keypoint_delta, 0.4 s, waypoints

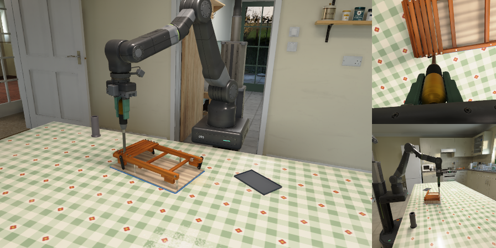R -223 276 932, 0 100 0, 79 0 -61, 29. Base. Camera 504, 1 31 95, 100 -3 0

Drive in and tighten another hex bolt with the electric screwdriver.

R496501507515500501486500500 B500500500
